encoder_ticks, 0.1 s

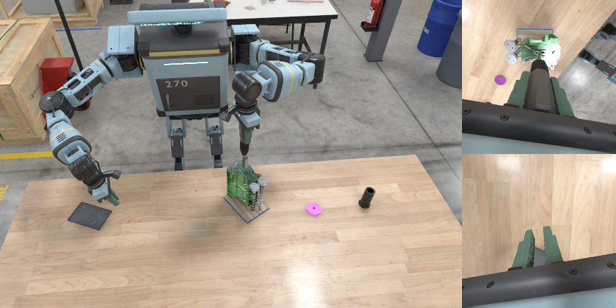R joints 84 53 -79 85 -88 73 -75, 515 -303 117, -1 29 -96, 97 23 6, 16. L joints 121 40 -87 100 -77 100 -9, 474 196 372, 0 0 -100, -94 -34 0, 31. Torso joints 475. Base. Camera 1338 77 1191, -69 6 -72, 9 100 0
3000,2648,1148,3018,1041,2879,1195,16,3424,2508,1057,3184,1167,3183,1942,31,475,0,0,2048

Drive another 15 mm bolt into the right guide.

3014,2646,1109,2958,998,2885,1123,16,3425,2508,1057,3184,1168,3184,1942,0,475,0,0,2048
